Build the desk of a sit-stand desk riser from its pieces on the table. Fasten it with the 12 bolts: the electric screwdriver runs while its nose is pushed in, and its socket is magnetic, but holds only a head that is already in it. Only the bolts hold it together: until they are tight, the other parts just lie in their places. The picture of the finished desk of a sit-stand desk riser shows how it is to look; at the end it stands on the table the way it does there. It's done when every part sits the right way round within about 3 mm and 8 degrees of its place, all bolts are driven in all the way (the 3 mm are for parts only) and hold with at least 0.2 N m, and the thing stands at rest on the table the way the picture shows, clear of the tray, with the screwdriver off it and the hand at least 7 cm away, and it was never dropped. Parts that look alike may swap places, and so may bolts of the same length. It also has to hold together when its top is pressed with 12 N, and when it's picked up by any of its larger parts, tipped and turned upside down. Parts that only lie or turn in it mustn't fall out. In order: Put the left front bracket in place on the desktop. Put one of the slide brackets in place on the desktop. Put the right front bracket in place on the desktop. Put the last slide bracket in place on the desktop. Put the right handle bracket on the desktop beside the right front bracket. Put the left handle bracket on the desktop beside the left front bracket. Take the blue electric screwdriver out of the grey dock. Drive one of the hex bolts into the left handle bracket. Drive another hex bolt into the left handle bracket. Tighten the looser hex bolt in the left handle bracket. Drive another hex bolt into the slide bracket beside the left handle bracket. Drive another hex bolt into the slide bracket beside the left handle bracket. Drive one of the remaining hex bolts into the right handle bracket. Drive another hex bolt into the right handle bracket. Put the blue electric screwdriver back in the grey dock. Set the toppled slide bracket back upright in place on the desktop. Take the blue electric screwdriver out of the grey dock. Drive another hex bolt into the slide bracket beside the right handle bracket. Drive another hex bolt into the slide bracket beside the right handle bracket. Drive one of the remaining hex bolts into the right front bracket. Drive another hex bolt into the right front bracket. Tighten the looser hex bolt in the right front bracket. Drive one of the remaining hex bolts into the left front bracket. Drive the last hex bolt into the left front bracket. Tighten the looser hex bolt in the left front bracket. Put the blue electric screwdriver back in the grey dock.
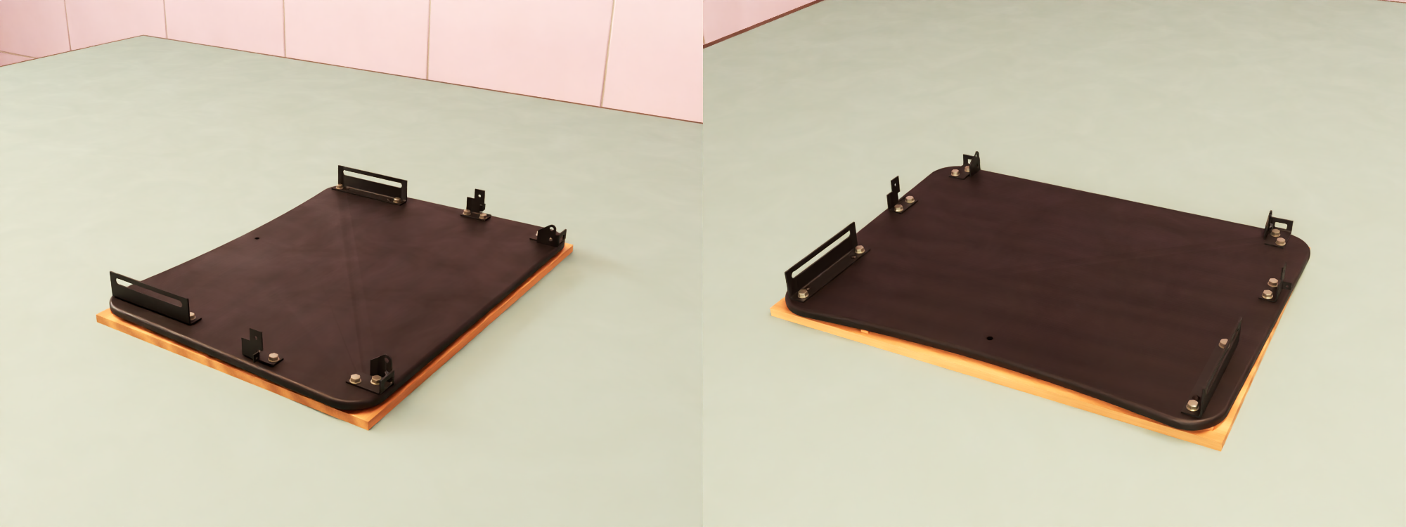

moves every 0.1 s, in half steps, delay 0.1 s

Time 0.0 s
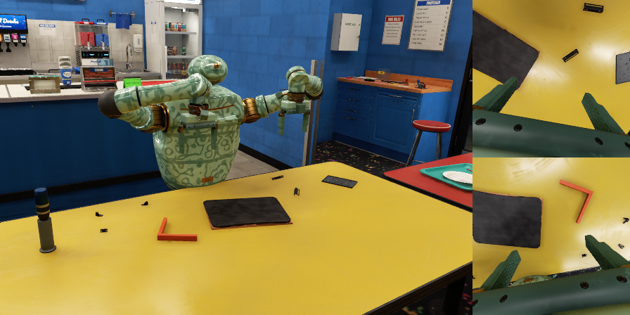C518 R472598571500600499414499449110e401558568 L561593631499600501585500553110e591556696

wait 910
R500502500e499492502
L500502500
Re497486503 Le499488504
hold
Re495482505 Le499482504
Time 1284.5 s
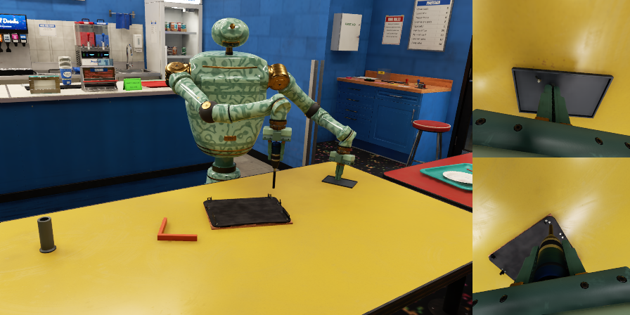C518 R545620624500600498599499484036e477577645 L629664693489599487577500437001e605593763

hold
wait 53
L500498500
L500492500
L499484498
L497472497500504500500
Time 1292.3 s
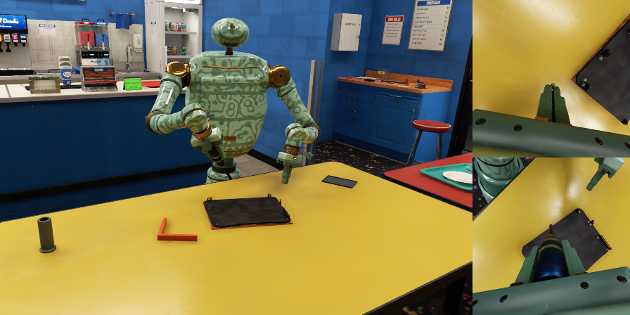C518 R486614605542581541591466475036e421587638 L557651640484597480424475441001e595611715

R451510495513500488500 L403492470487556491500
R478510502507500494500 L403492472487556491500e449508448
R495508503 L404490474485556492500
R501504504502500499500 L404488476485558490500
L407490477485562490500e449496449
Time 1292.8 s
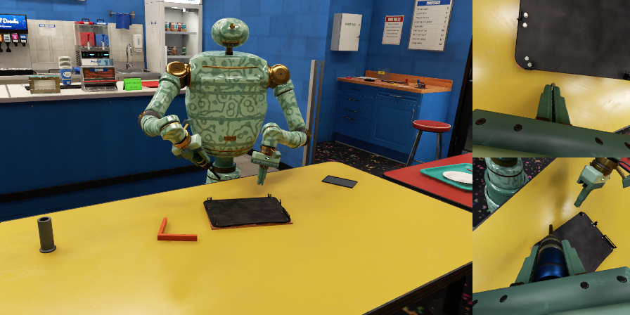C518 R475617603549572549587460471036e416587639 L530649631481596478403479492001e581614699

R501498502500500500500 L405490478484566488500
L407488479482566488500
L412488482482562488500
L422490486485556490500
L441490489490542492500e462488475
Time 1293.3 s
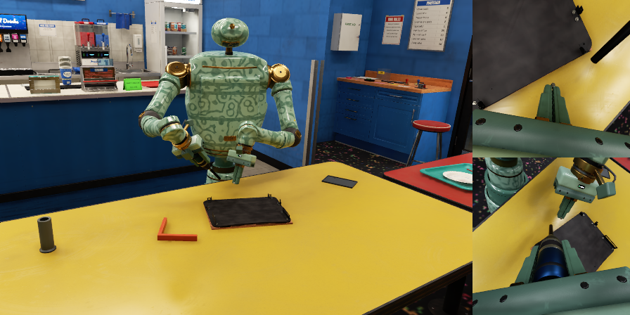C518 R475617603549572550587460471036e416588639 L504647624479595475415494552001e567611685

L463492493493524498500
L483496498496510499500
hold
hold
hold
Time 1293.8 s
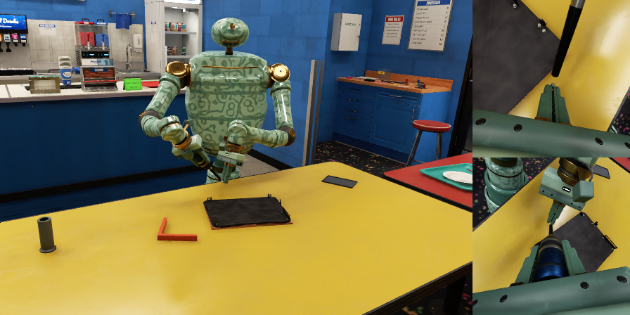C518 R475617603549571550587460471036e416588639 L495645622477594474428502569001e561609681

hold
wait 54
R499500502494492491500
R497506505487480481500
R498510509483474474500
R501512510482472472500e501518512
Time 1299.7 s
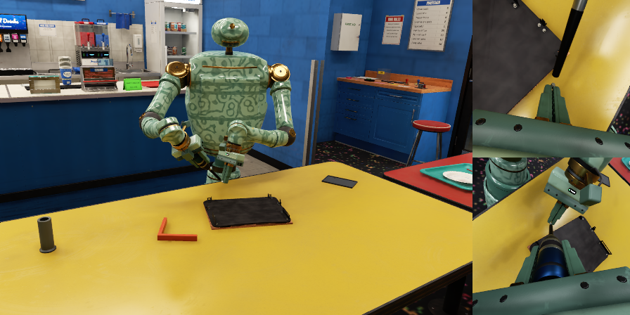C518 R474619604551570550585450483036e416589640 L495645622477594474428501569001e561609681

R502512508480472472500
R502510506481474474500
R499506504488484485500
L501496502
R501498502499500498500
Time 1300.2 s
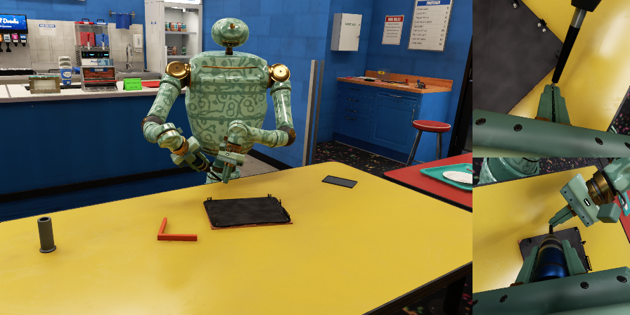C518 R474622605555567550574433508036e417594643 L495645622477594475428501569001e561609681

hold
hold
L500500500
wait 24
R501498502
R501498504
R503500505
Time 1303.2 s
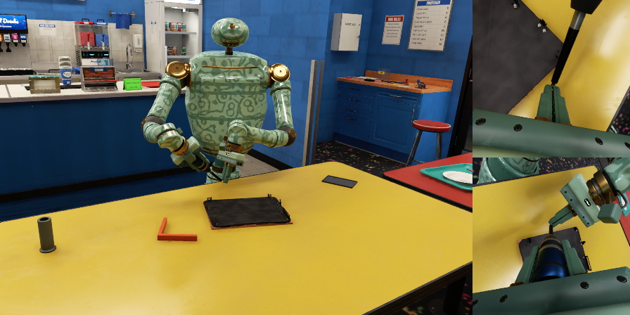C518 R474622606555566550574433508036e417594643 L495645622477594474428501569001e561609681

R503502505
R505502505502502501500
R505502505
R503500505505504503500
R501500504505504503500
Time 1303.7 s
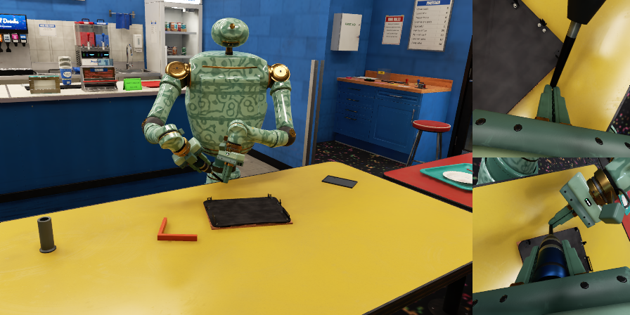C518 R475623607555567550575434506036e418595644 L495645622478594475428501569001e561609681

R503500503499496498500
R503498503494490491500
R501498504494490491500
R501498504499498496500
R501500504508510508500
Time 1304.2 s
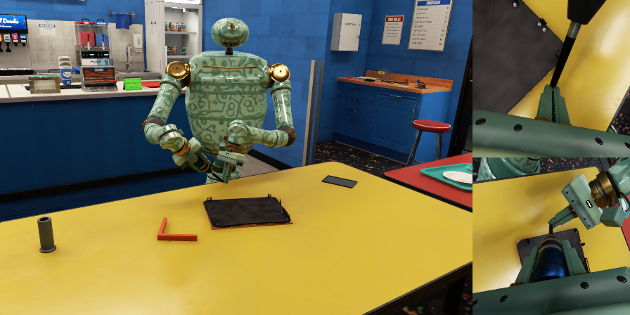C518 R475623607555567550572432511036e418596644 L495645622478594475428501569001e561609681

R503498503519520516500
R501498504524526520500
R501498504524528520500
R501500504519522516500
R501500504513512511500
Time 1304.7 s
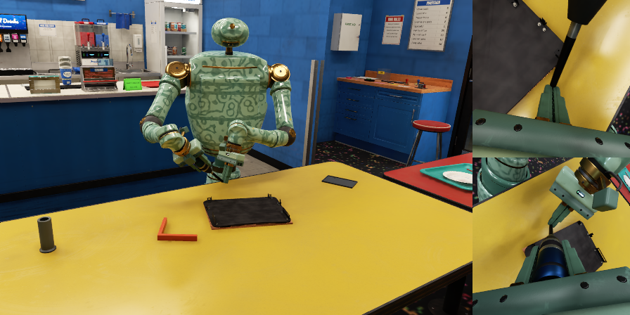C518 R476623607555567550582445484036e416594644 L495645622478594475428501569001e561609681

R501500504507506504500
hold
hold
hold
hold
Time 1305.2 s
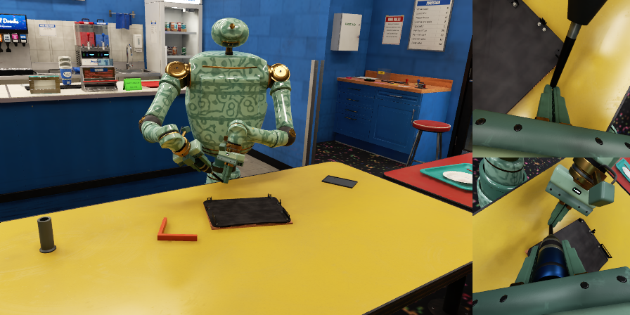C518 R476623607555567550583448479036e415593644 L495645622478594475428501569001e561609681

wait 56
L500496500501500502515
R501498502 L499498498501500502510
R501496502
hold
R498496501
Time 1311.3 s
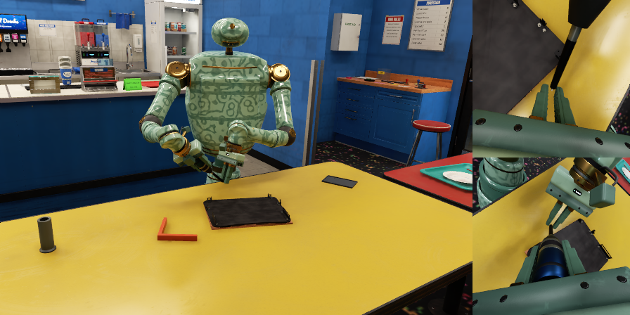C518 R476623607555567550583448478036e415593644 L495645622477594475428500569011e561609680

R496494499
R493490496 L501500502
R489482490499500504500
R486474487494500508500
R487474491488502516500 L501494502
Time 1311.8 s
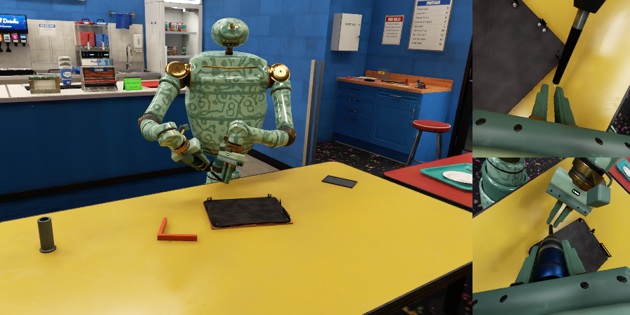C518 R474620605553568550584450479036e414592642 L495645622477594475428501569011e561609681

R496478499480504524500 L503490503
R504486507473504532500 L513488501498496501500
R510492514470504535500 L527492493498488501500
R515498517469506537500 L544506480496476501500
R517502518467506538500 L560524467495466503500
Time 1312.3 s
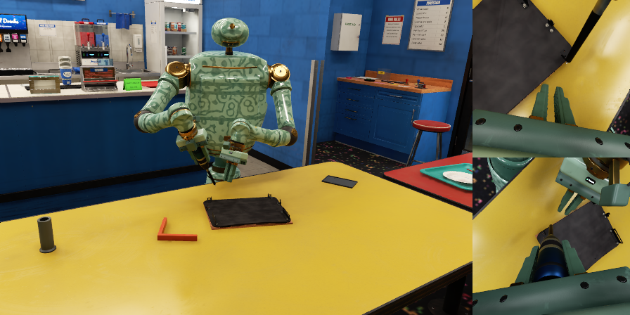C518 R474618606533590529594471485036e410588641 L499644621478594473423501564011e564609681

R518508520468506535500e514498492 L568536459493460506500
R518512520470506533500 L571540456491460506500
R515512517474504528500 L562542461491464506500
R511506510484502519500 L547542469493472504500
R505504505492502508500 L528540482497484503500
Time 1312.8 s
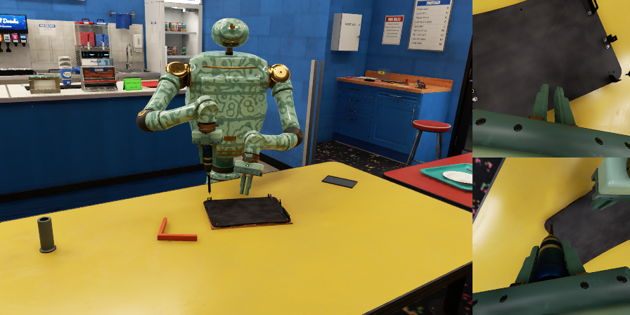C518 R479622611503600501599497485036e414587639 L517654610485591461406499534011e571611686

L512532493498494501500
R499498502500500500500 L502520499
L501510502
hold
hold
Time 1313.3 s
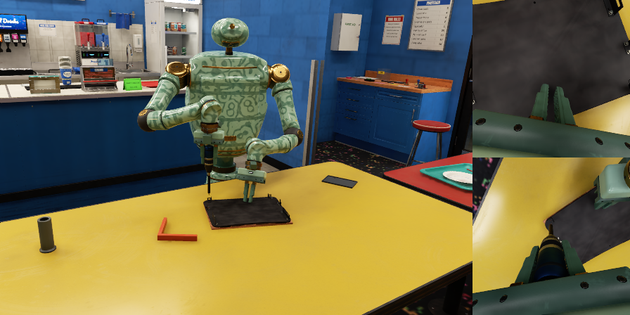C518 R479622611501600498599499484036e415587639 L519660609487590459404499530011e571611687

hold
hold
hold
hold
hold
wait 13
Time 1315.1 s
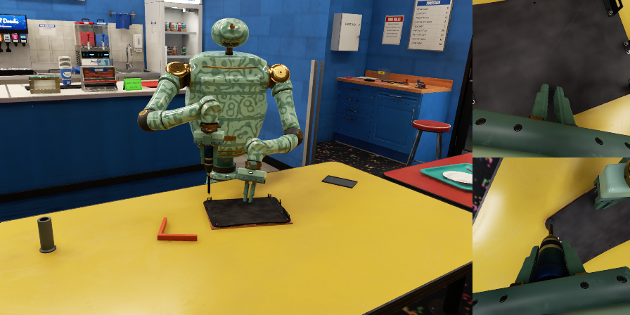C518 R479622611501600498599499484036e415587639 L519660609487590458404499530011e571611687

hold
hold
hold
hold
hold
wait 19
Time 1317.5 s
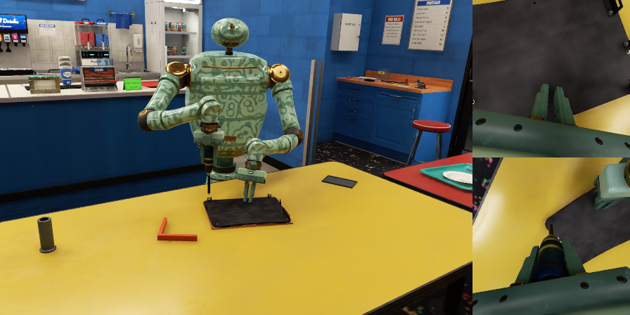C518 R479622611501600498599499484036e415587639 L519660609487590458404499530011e571611687

hold
hold
hold
hold
hold
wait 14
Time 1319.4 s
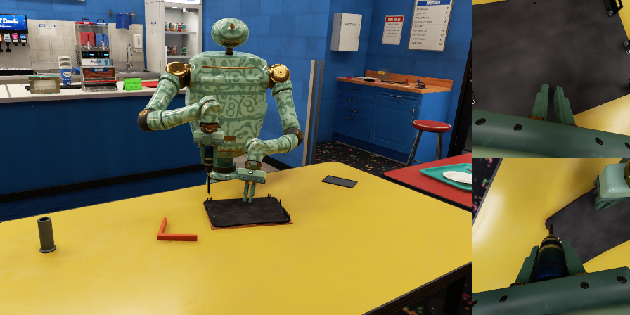C518 R479622611501600498599499484036e415587639 L519660609487590458404499530011e571611687

hold
hold
hold
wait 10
R501500502499500502500
R500502500
